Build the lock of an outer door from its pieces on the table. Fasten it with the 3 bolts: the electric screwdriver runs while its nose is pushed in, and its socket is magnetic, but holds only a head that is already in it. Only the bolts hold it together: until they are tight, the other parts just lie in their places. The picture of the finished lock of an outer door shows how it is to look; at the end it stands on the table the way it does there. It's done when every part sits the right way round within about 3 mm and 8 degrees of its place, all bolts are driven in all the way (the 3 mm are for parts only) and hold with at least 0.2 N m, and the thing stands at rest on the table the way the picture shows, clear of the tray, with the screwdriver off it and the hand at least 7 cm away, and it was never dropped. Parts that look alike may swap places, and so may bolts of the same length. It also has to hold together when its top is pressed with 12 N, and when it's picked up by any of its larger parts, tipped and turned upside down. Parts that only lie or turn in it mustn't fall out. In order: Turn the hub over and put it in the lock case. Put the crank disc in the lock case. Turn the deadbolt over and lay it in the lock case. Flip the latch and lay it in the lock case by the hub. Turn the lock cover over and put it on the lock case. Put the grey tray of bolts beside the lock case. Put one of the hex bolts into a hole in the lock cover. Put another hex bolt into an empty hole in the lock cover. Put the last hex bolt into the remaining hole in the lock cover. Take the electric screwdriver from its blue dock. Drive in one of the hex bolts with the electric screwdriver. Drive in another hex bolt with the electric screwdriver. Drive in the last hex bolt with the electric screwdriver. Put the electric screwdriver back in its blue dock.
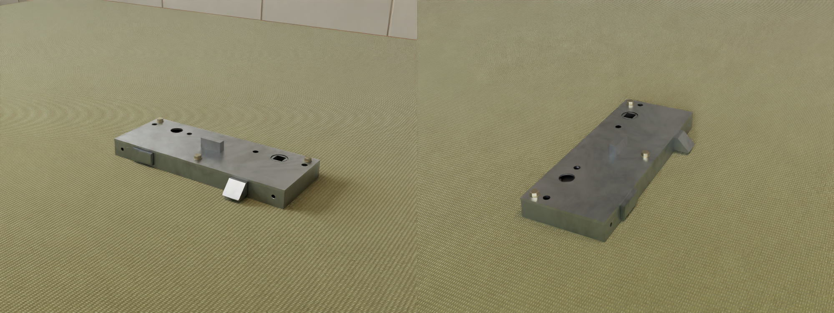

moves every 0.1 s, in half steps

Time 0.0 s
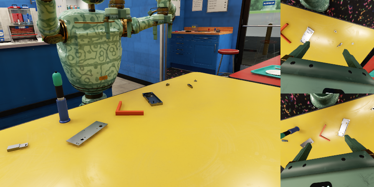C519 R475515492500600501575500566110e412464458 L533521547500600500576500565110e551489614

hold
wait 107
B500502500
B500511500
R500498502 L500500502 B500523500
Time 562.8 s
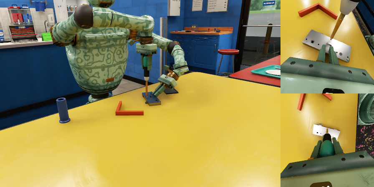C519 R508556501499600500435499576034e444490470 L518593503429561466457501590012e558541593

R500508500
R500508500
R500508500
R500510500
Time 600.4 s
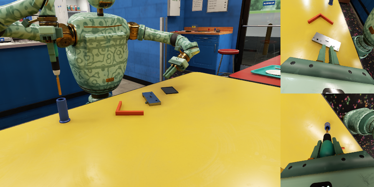C519 R414531446499600501481499598034e348496465 L534569510429562466457500590012e563528602

R494516502
R494528502
R494540504
R496550504
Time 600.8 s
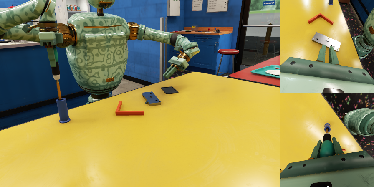C519 R413537446499600501481499598034e346499466 L534569510429562466457500590012e563528602

R498558504
R500562504500500498500
R500558504
R500554502
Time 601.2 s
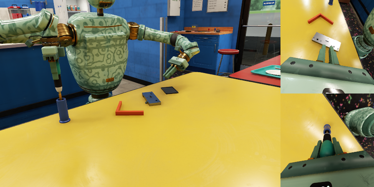C519 R413551447499600501481499598034e344504467 L534569510429562466457500590012e563528602

R498542502
R498526502
R498510500
hold
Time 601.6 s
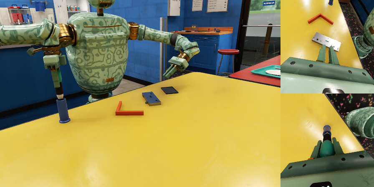C519 R412558447499600501481499598034e344506467 L534569510429562466457500590012e563528602

hold
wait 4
R500498502
R500502502
R500506502
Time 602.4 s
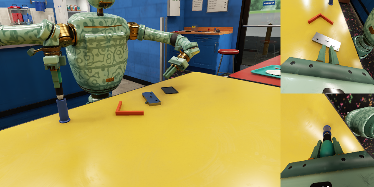C519 R412558447499600501481499598034e344506467 L534569510429562466457500590012e563528602

R500506502
R500506502
R500508500
R498508500
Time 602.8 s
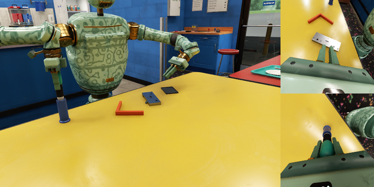C519 R412560447499600501481499598034e344507467 L534569510429562466457500590012e563528602

R498508500
R500496502
R498494502
hold
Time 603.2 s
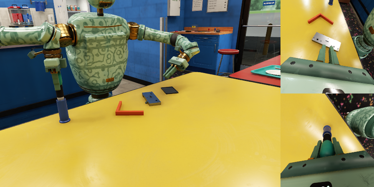C519 R412561447500600501481499598034e344507467 L534569510429562466457500590012e563528602

hold
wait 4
R498498502500500500522
hold
hold
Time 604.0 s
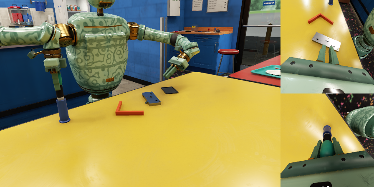C519 R412561447500600501481500598034e343507467 L534569510429562466457500590012e563528602

hold
hold
hold
R500500500
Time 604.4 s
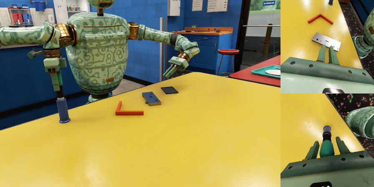C519 R412560447500600501481499598056e343507467 L534569510429562466457500590012e563528602

hold
R500494500
R498486502
R498470502
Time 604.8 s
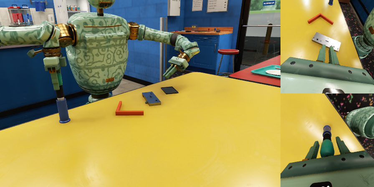C519 R412559447500600501481499598056e343507467 L534569510429562466457500590012e563528602

R498452502
R498438502
R498430504
R498428504
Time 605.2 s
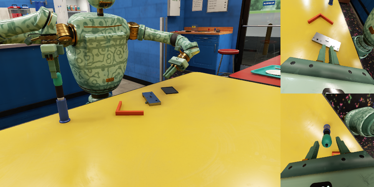C519 R412545447500600501481499598056e344505467 L534569510429562466457500590012e563528602

R500432502
R500444500
R500462500
R500478500
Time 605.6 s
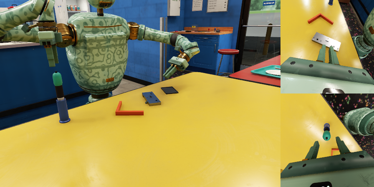C519 R412535447500600501481499598056e346501466 L534569510429562466457500590012e563528602

hold
hold
R498500502
hold
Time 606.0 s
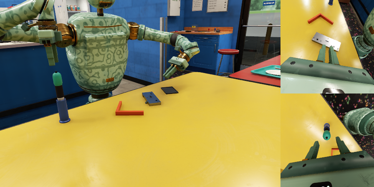C519 R412534447500600501481499598056e346500466 L534569510429562466457500590012e563528602

hold
hold
hold
hold
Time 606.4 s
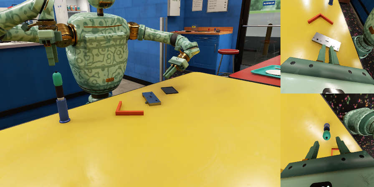C519 R412534447500600501481499598056e346500466 L534569510429562466457500590012e563528602

done
